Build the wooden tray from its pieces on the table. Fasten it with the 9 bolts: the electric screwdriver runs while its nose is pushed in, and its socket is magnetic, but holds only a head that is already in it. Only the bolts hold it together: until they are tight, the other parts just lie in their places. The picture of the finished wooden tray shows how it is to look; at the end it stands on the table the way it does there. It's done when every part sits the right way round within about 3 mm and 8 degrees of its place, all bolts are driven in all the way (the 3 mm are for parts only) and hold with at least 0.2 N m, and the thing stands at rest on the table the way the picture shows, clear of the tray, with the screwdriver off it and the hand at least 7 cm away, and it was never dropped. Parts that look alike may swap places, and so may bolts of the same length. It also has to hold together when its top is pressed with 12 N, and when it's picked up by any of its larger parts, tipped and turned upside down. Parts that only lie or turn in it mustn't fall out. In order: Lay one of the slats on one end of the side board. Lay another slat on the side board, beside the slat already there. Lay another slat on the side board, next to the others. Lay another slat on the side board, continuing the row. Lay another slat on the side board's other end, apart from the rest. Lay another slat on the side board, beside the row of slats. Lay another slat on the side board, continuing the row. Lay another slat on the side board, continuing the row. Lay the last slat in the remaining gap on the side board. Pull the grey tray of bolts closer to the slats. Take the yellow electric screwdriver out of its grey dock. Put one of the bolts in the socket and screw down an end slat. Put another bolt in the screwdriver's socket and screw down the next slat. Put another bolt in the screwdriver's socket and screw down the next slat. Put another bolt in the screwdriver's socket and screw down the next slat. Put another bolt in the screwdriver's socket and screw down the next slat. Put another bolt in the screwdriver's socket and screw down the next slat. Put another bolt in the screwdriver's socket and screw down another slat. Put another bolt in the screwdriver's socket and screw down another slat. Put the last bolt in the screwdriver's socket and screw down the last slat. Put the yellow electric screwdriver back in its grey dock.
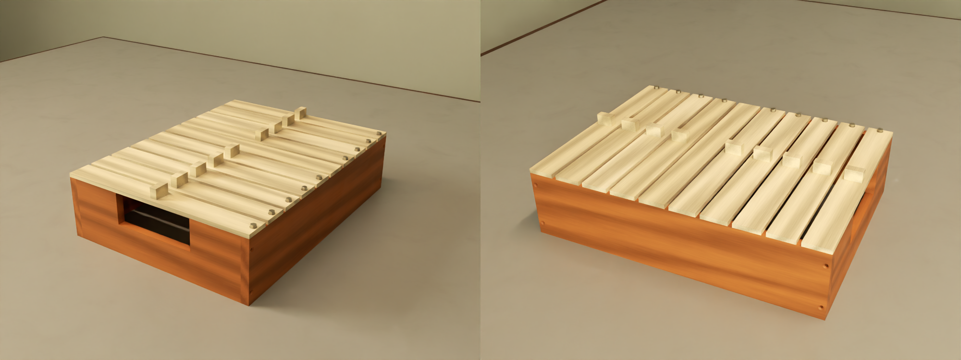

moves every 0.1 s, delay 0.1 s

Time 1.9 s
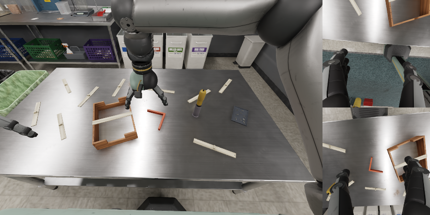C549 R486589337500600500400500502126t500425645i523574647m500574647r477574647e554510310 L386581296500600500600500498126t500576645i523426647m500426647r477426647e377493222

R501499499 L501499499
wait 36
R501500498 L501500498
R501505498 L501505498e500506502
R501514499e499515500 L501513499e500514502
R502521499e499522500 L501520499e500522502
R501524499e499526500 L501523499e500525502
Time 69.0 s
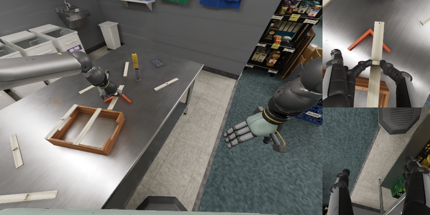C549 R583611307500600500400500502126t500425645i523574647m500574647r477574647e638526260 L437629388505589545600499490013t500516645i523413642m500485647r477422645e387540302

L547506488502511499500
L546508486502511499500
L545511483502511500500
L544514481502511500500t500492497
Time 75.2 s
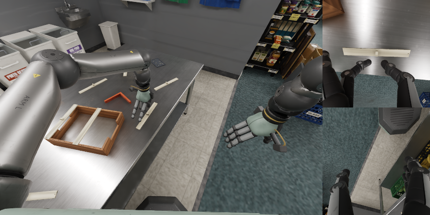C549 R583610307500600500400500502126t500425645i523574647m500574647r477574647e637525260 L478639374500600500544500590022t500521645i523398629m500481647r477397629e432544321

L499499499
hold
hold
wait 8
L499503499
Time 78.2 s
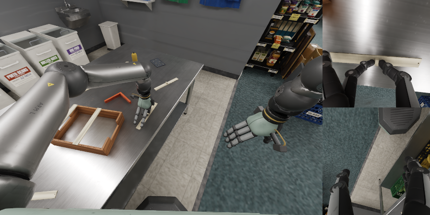C549 R583610307500600500400500502126t500425645i523574647m500574647r477574647e638525260 L478653374500600500543500590006t500513645i523398629m500490647r477397629e434552321

Lt500495498i500501501m500508496r500501501
Lt500490495i500506505m500515492r500505504
Lt500487493m500520489r500506505
Li500506505m500519490r500506505
Lt500487494i500506505r500506505
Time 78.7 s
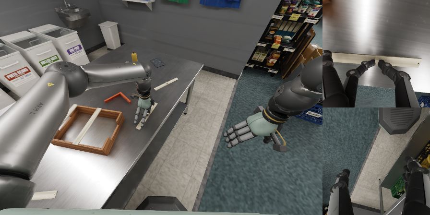C549 R583610307500600500400500502126t500425645i523574647m500574647r477574647e638525260 L478653373500600500543500590003t500512645i523402633m500492646r477402633e434552321

Li500506505r500506505
Li500507505r500507505
hold
hold
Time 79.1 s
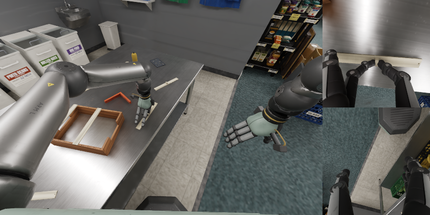C549 R583610307500600500400500502126t500425645i523574647m500574647r477574647e638525260 L478653373500600500543500590002t500512644i523410639m500492646r477409639e434552321

Li500503502r500503502
Li500503502r500504502
hold
hold
Lr500504502
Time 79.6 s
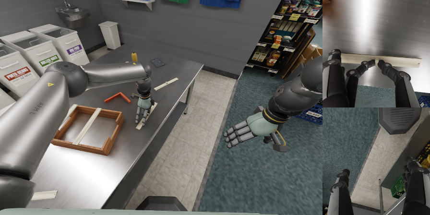C549 R583610307500600500400500502126t500425645i523574647m500574647r477574647e638525260 L478653373500600500543500590002t500512644i523414642m500492646r477417643e434552321

Lr500504502
L499495499r500504502
L499490499500499500500r500503501
L496482498501495500500r500503501e496488500
Re500500502 L490475497501488500500r500503501
L481471496500478500500e480484497
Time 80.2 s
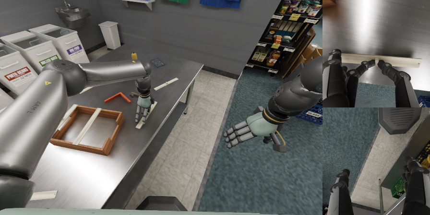C549 R583612306500600500400500502126t500425645i523574647m500574647r477574647e637526261 L477649373500600501538500592002t500512644i523414642m500492646r477421645e430550321

L472474493499470500500e474481495
L465474492500465499500e470475492
L459479489500461500500e465479489
L456483488499460500500e465485487
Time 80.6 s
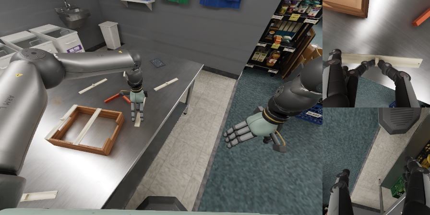C549 R583611307500600500400500502126t500425645i523574647m500574647r477574647e638526260 L464637371500600501492499600002t500512644i523414642m500492646r477422645e416539317

L454483490499459500500
L453485490500458500500e466489484
L452486489500457500500
L453487488500459500500e469490481
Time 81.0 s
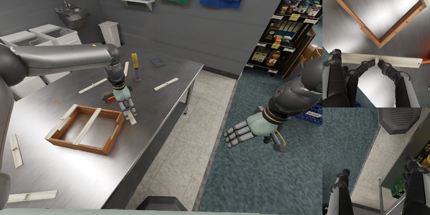C549 R583611307500600500400500502126t500425645i523574647m500574647r477574647e638526260 L445630366500600501436500577002t500512644i523414642m500492646r477422645e400534309

L453489488499459500500t500488495e472491480
L454489489500459500500
L454491488500460500500e474498480
L454491488500460500500e477493480
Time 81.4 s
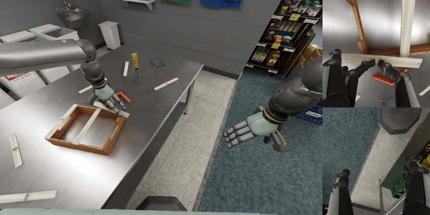C549 R583610307500600500400500502126t500425645i523574647m500574647r477574647e638525260 L425625362500600501403500525002t500512644i523414642m500492646r477422645e387531300

L453492488499459500500
L453494488499459500500
L453496488500460500500
L453496489500460501500
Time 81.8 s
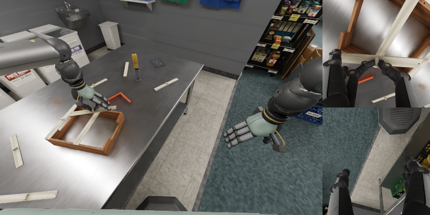C549 R583611307500600500400500502126t500425645i523574647m500574647r477574647e638526261 L405623357501600500406501465002t500512644i523414642m500492646r477422645e377533290

L453498489500459501500e485505482
L454500489500459500500
L457503489500461500500
L462507490500465501500
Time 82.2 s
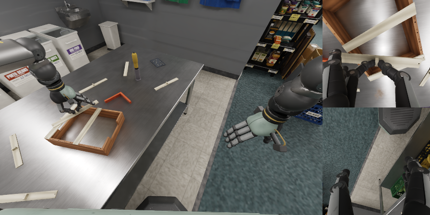C549 R583610307500600500400500502126t500425645i523574647m500574647r477574647e638526261 L385622353501600501444501417002t500512644i523414642m500492646r477422645e370535282

L470509492500471501500
L481508495500480500500
L491506497500488500500
L497502498
